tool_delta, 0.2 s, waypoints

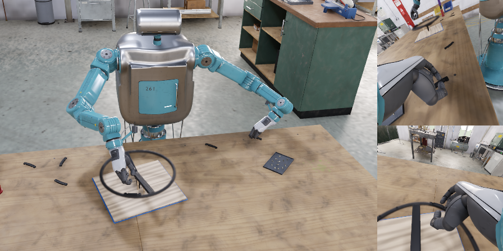R -165 953 1150, 48 88 1, -9 6 -99, 13, tips 17 27 105, 17 66 107, 6 44 71. L 385 1065 1656, -22 95 22, 72 0 70, 0, tips 18 -36 105, 19 -58 107, 6 -45 63. Base. Camera 1093, 3 52 85, 100 -5 0

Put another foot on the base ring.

R514473501509515508499t500501500i500500500m500500498 L508466485505513491500t500495498i501505498m500500500
